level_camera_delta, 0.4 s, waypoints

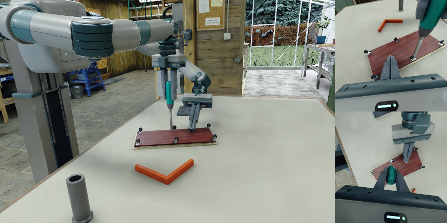R -2 232 927, 0 100 -1, 82 0 -58, 28. L 82 364 908, -26 61 -75, -94 0 33, 2. Base. Camera 1156, -2 30 95, 100 5 0

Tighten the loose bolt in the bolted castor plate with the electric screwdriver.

R502502508500500502472 L500504501501500499499 B500499500
